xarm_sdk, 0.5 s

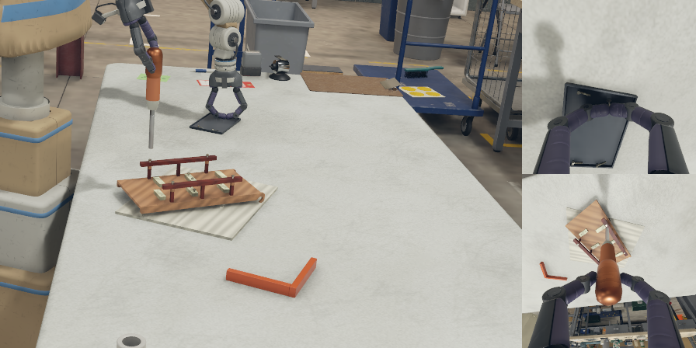R 389 -140 289, 39 9 -91, -14 99 4, 29, tips 0 -24 145, 0 21 146. L 393 435 1, 9 2 -100, 98 20 10, 0, tips 0 7 129, 0 -6 129. Base. Camera 1027 -1787 739, -21 91 -36, 96 26 9
right.set_servo_cartesian([388.6, -140.0, 288.9, 177.3, 23.7, -173.1])
right.set_gripper_position(194)
right.move_thumb(0.0, -23.9, 145.3)
right.move_index(0.0, 21.5, 145.7)
left.set_servo_cartesian([392.6, 435.4, 1.3, 174.5, -0.3, 101.7])
left.set_gripper_position(0)
left.move_thumb(0.0, 7.4, 128.8)
left.move_index(0.0, -6.3, 128.7)
base.move(0.0, 0.0, 0.0)

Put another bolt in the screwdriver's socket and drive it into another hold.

right.set_servo_cartesian([388.4, -140.2, 289.8, 177.3, 23.7, -173.1])
right.set_gripper_position(92)
right.move_thumb(0.0, 0.0, 135.3)
right.move_index(0.0, -11.6, 129.7)
left.set_servo_cartesian([386.1, 415.2, 1.8, 174.5, -0.2, 101.6])
left.move_thumb(0.0, 0.9, 125.0)
left.move_index(0.0, 2.6, 123.4)
base.move(-0.1, 0.1, 0.0)
